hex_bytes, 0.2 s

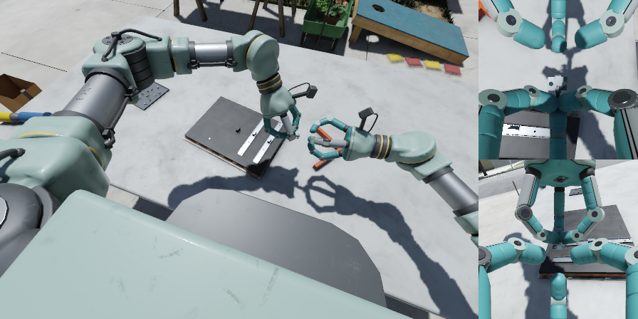R 188 455 345, -93 20 32, 37 67 64, 29, tips 0 -23 133, 19 11 133, -19 11 132. L 142 474 360, 42 82 -39, 10 -47 -88, 1, tips 0 8 132, 7 -5 131, -7 -4 130. Base. Head 20 59. Camera 1379, 0 86 52, 100 0 0

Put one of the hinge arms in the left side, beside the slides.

7FE7FD7BB800800800C9D800800800800800800800800800803802802800800800FF9800800800800800800800800800800800800800800
